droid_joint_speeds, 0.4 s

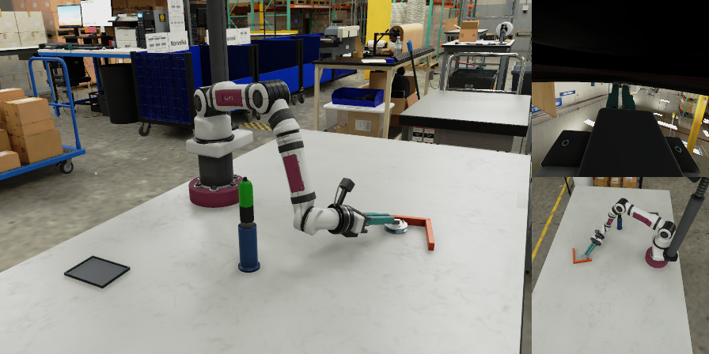R joints 25 75 83 62 90 -2, 507 19 33, 48 84 -25, -87 50 1, 6. Camera 748 -943 504, -49 80 -35, 86 51 -3

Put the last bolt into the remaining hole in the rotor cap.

[0.00, 0.01, -0.04, -0.04, -0.02, 0.16, 1.00]
